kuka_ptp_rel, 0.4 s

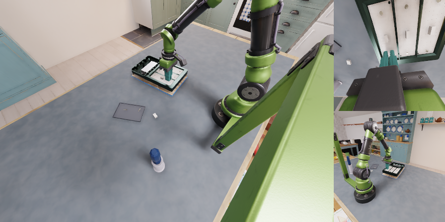R joints -6 20 2 115 -12 53 -16, 365 56 79, -2 3 -100, 15 -99 -3, 6. Camera 27 448 533, 36 -41 -84, -75 -67 0

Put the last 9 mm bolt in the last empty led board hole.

PTP_REL {A1 -3.12, A2 0.66, A3 -1.34, A4 -0.09, A5 -3.68, A6 -0.31, A7 4.63}
GRIP(0.0)
